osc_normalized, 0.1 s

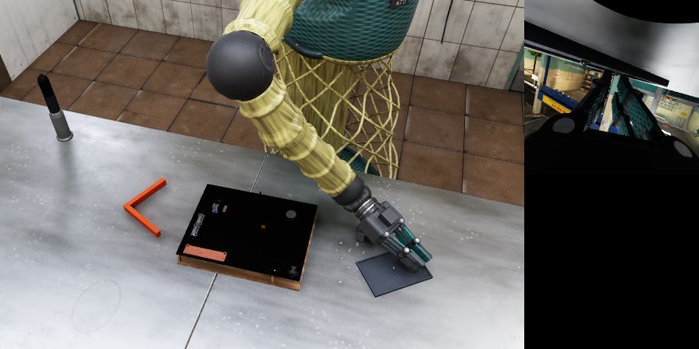R 699 -275 796, 93 24 -28, -25 97 0, 14. Base. Camera 1094 -893 1762, -60 33 -73, 48 88 0

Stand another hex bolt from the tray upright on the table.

[-0.005, -0.001, -0.007, 0.000, 0.000, 0.000, 0.76, 0.000, 0.000, 0.000]
